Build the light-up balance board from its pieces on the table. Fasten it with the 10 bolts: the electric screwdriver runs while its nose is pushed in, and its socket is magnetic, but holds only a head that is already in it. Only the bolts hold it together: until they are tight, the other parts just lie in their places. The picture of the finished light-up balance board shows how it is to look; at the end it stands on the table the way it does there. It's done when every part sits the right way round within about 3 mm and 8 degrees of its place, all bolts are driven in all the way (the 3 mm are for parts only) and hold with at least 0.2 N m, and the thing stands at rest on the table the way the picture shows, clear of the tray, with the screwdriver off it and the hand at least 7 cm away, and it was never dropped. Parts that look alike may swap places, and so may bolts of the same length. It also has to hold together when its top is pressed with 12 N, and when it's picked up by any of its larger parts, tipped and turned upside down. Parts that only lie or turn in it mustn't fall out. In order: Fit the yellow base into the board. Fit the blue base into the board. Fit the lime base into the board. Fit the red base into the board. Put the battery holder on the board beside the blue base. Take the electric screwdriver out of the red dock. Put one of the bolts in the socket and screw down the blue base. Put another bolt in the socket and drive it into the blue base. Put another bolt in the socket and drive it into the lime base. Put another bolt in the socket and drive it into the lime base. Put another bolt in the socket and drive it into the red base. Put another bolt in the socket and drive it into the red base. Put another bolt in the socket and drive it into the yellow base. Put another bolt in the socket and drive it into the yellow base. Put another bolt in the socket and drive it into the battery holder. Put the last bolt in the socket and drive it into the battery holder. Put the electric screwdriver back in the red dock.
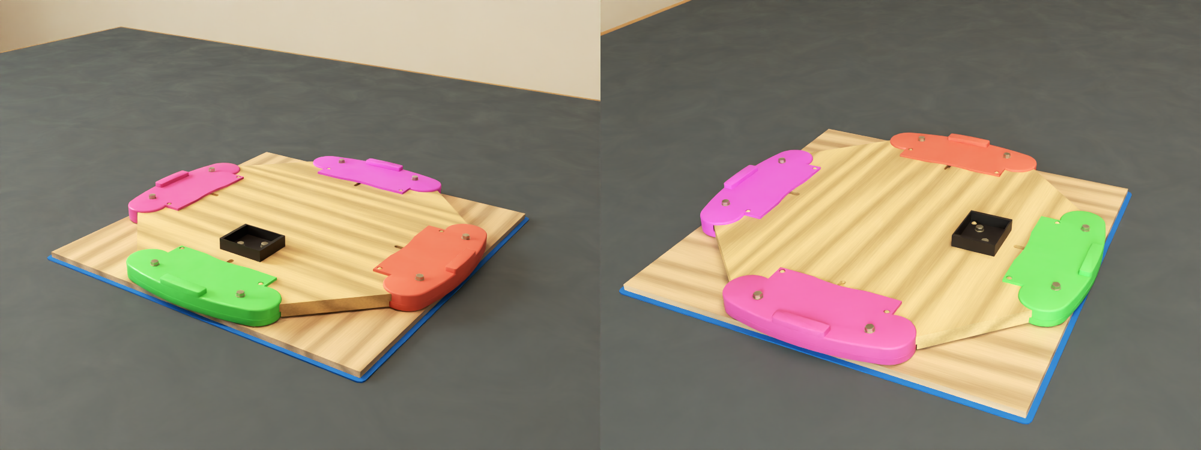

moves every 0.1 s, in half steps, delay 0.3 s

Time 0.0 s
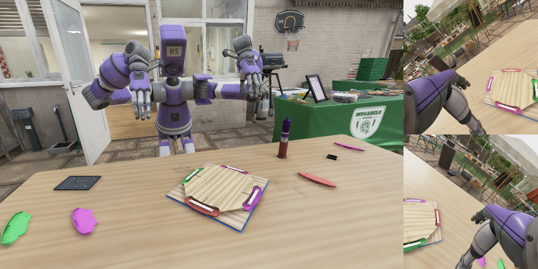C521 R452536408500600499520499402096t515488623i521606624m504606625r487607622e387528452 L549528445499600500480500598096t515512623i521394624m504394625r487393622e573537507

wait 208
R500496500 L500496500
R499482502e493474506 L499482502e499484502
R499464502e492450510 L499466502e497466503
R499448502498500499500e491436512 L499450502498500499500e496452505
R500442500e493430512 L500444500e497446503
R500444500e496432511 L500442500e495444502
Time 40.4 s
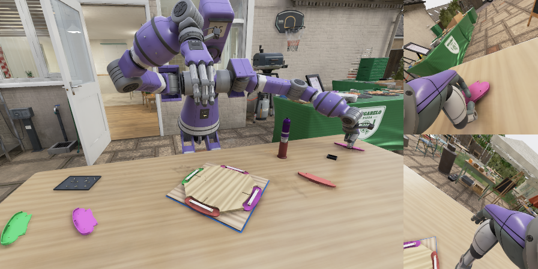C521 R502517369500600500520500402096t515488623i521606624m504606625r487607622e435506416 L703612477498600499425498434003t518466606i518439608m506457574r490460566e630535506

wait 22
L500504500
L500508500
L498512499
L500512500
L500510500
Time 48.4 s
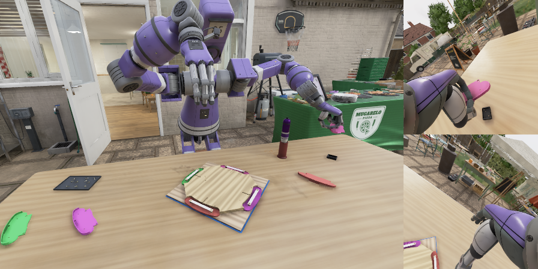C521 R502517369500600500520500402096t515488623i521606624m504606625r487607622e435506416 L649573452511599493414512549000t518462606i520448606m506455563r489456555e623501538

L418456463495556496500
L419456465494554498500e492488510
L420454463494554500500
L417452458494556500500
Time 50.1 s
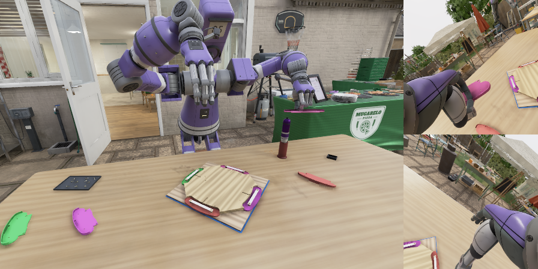C521 R502517369500600499520500402096t515488623i521606624m504606625r487607622e435505416 L598546428496597474514526596000t518462606i520448606m506455563r489456555e623496534

hold
hold
hold
B500499500
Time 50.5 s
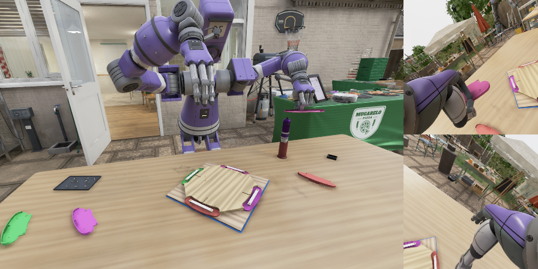C521 R502517369500600500520500402096t515488623i521606624m504606625r487607622e435506416 L598546428496597474513526596000t518462606i519448606m506455562r489456555e623496534

B500496500
B500492500
B500488500
B500485500
B500481500
B500477500
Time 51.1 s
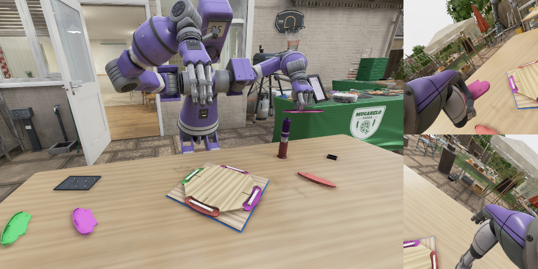C521 R500517368500600500520500402096t515488623i521606624m504606625r487607622e433506416 L596546427496597474513526596000t518462606i519448606m506455562r489456555e622496534

B500474500
B500472501
B500470501
B501467500
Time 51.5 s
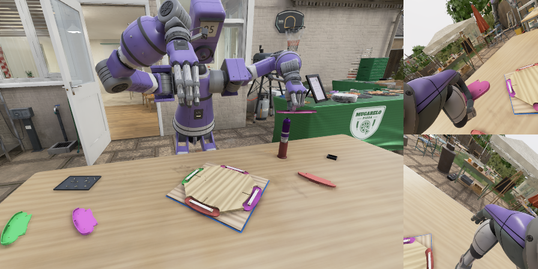C521 R490517366500600499520500402096t515488623i521606624m504606625r487607622e423505414 L587546425496597474513526596000t518462606i519448606m506455562r489456555e612496532

B501464500
B500462500
B500461500
B500460500
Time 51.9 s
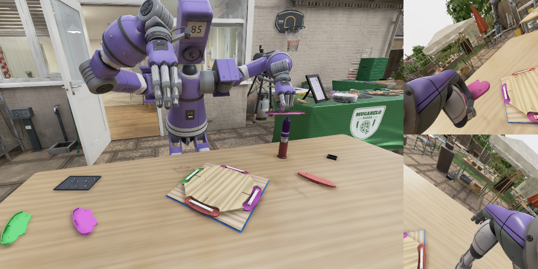C521 R477517363500600499520500402096t515488623i521606624m504606625r487607622e410505411 L574546422496597474513526596000t518462606i519448606m506455562r489456555e599496529

B500460501
B500459501
B501459500
B501460500
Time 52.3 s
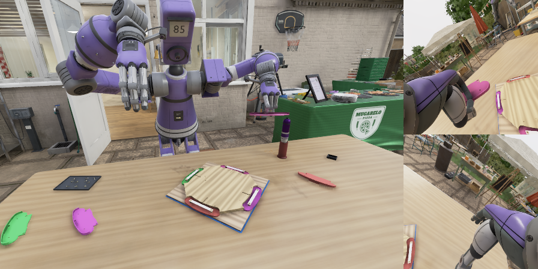C521 R461517360500600500520500402096t515488623i521606624m504606625r487607622e394506407 L558546419496597474513526596000t518462606i519448606m506455562r489456555e582496526

B500460500
B500461501
B500463500
B500465500
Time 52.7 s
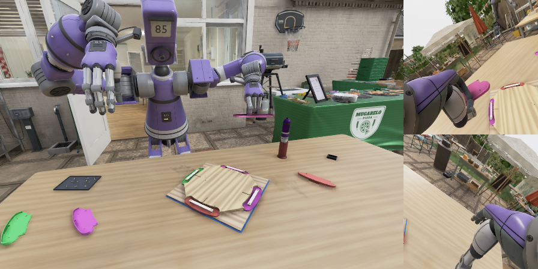C521 R447517356500600500521500402096t515488623i521606624m504606625r487607622e382506404 L543546416496597474513526596000t518462606i519448606m506455562r489456555e570496523

B500467500
Lt503485490 B500469501
B500472500
B500475500
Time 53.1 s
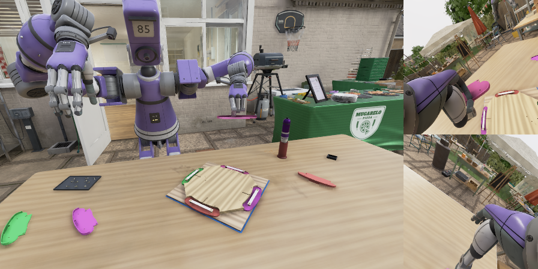C521 R430517353500600500521500402096t515488623i521606624m504606625r487607622e363506400 L527546412496597474513526596000t518462606i519448606m506455562r489456555e551496519

B501479500
B501482500
B500485500
B500489500
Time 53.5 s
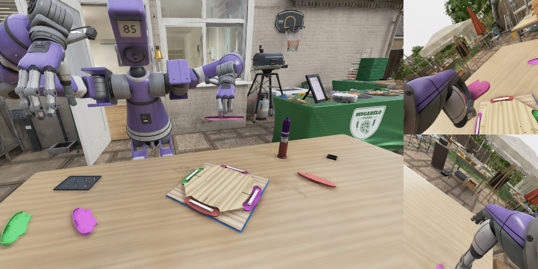C521 R420517351500600500521500402096t515488623i521606624m504606625r487607622e353506398 L516546410496597474513526596000t518462606i519448606m506455562r489456555e541496517

B500493500
hold
Lt503485491
hold
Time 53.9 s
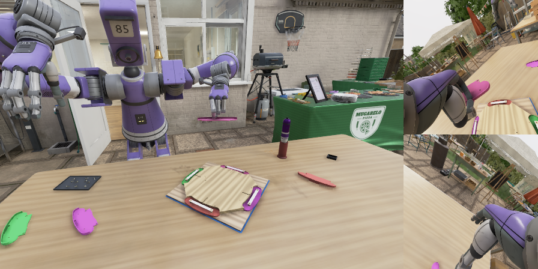C521 R415517350500600500521500402096t515488623i521606624m504606625r487607622e349506397 L512546409496597474513526596000t518462606i519448606m506455562r489456555e537496516

hold
Li503513489
hold
hold
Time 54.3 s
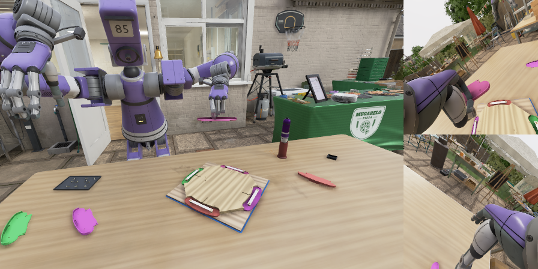C521 R415517350500600500521500402096t515488623i521606624m504606625r487607622e348506397 L512546409496597474513526596000t518462606i519448606m506455562r489456555e536496516

hold
hold
hold
hold
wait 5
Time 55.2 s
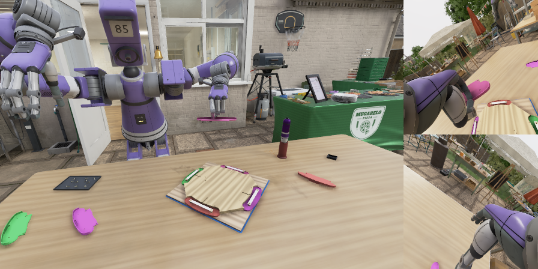C521 R415517350500600500521500402096t515488623i521606624m504606625r487607622e348506397 L512546409496597474513526596000t518462606i520448606m506455562r489456555e536496516

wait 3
L501502498503498503500
L501506498509494505500
L500512494517488513500
L502520490525480518500
L502526488529476524500t503485491
L502526488529476524500
L502526490530478522500
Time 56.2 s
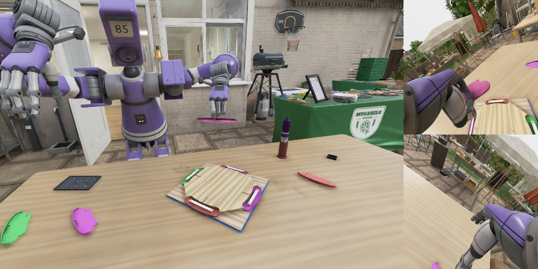C521 R415517350500600499521500402096t515488623i521606624m504606625r487607622e348506397 L512548408491598482506518598000t518462606i520448606m506455562r489456555e539500511

L502526490532476523500
L504526491532476523500e510654429
L504530491531474525500
L500528489530476522500
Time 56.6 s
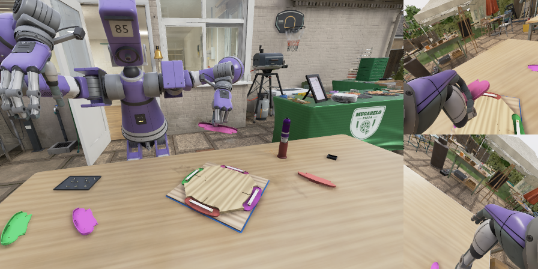C521 R415517350500600499521500402096t515488623i521606624m504606625r487607622e348505397 L511553407476597501488496599000t518462606i520448606m506455562r489456555e544517500

L499532491532476523500
L500528489534476523500
L502530490534476523500
L502530490533476525500
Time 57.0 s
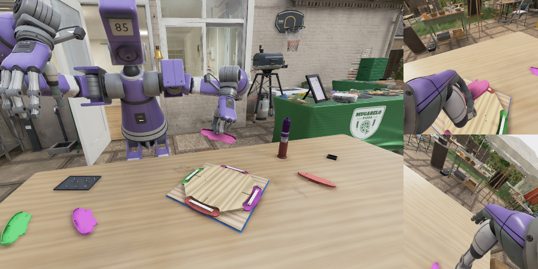C521 R415517350500600499521500402096t515488623i521606624m504606625r487607622e348505397 L511559406457589516474471592000t518462606i520449606m506455562r489456555e543536488

L502534490535474526500
L502534490535472526500
L499534491535474526500
L501534492533474525500
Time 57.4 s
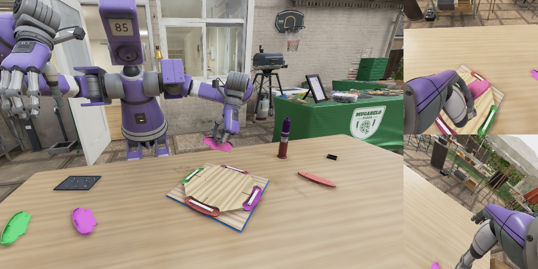C521 R415517349500600499521500402096t515488623i521606624m504606625r487607622e348505397 L510565404438574527467444576000t518462606i520449606m506455562r489456555e540542479

L503536493535474526500
L502536494536472524500
L500534494535472526500
L500536494537472527500e494512483
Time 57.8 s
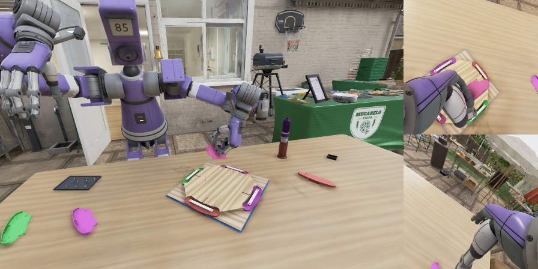C521 R415517349500600499521500402096t515488623i521606624m504606625r487607622e348505397 L510571402420553529468422553000t519462606i520449606m506455562r489456555e538547473

L500536496537472527500
L498534495535474526500
L498534495534472528500
L499530497531476525500
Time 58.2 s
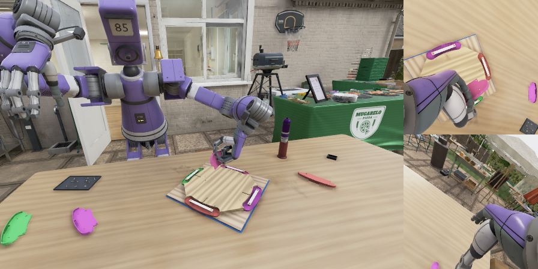C521 R415518349500600500521500402096t515488623i521606624m504606625r487607622e348506397 L510578401407529523477406524000t519462606i520449606m506455562r489456555e536550470

L499524497525480518500
L498516499517488511500
L500508500509494505500
hold
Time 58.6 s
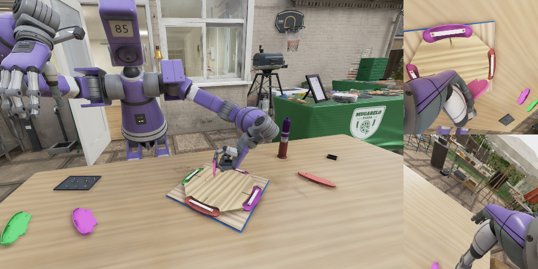C521 R415517349500600499521500402096t515488623i521606624m504606625r487607622e348505397 L509582400401508511492400501000t519462606i520449606m506455562r489456555e534554467

hold
L500500500500500500500
hold
hold
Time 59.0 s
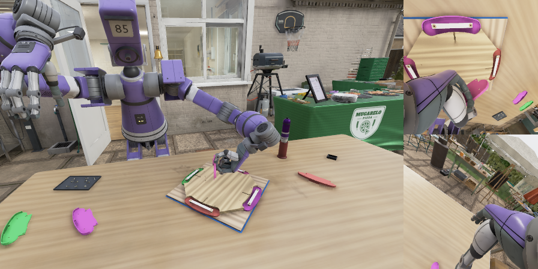C521 R415517350500600500521500402096t515488623i521606624m504606625r487607622e348505397 L509584399400502505498400493000t519462606i520449606m506455562r489456555e533555466

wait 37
Lt501485491
hold
hold
hold
hold
hold
hold
L500502500
L496508499
L492516499
L488528498
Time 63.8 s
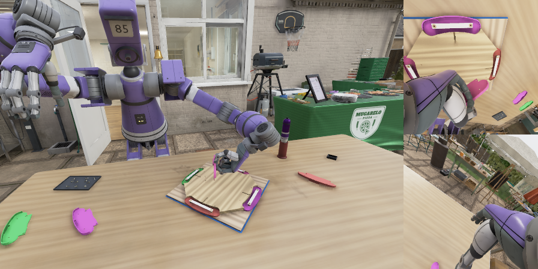C521 R415517350500600500521500402096t515488623i521606624m504606625r487607622e348505397 L509584399400502505498400493000t519462606i520449606m506455562r489456555e533555466

L486536497499500502500
L490536498
L494530500
L498522499
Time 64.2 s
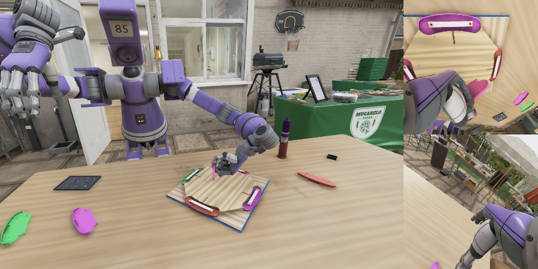C521 R415517350500600500521500402096t515488623i521606624m504606625r487607622e348505397 L507589399400502506498400493000t519462606i520449606m506455562r489456555e531557466

L498516499
L501508498
hold
hold
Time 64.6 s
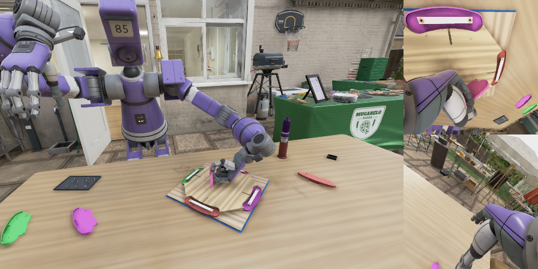C521 R415517350500600500521500402096t515488623i521606624m504606625r487607622e348505397 L506594399400501506499400493000t519462606i520449606m506455562r489456555e530559465

L500500500
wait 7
Li503513490
L500504500t500489494i502510493
L500506500t500491495i502508494
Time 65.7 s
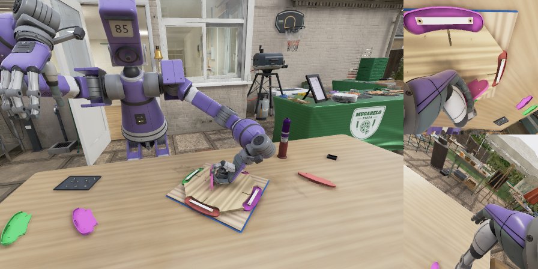C521 R415517350500600500521500402096t515488623i521606624m504606625r487607622e348505397 L506595398400501505498400493000t519462606i520449606m506455562r489456555e530559465

L500508500t500493496i502507495
L500508500501498498500t500494497i501506495
L500508500i501506496
L500506500500500500500t500495497i501505496
